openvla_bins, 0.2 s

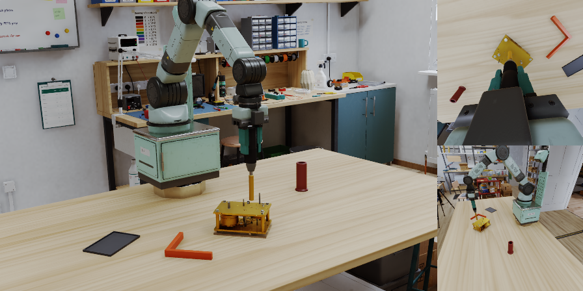R 92 9 1555, 3 97 23, -84 15 -52, 33. Camera 624, -4 -97 -23

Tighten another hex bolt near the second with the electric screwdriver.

142 134 113 128 128 128 0
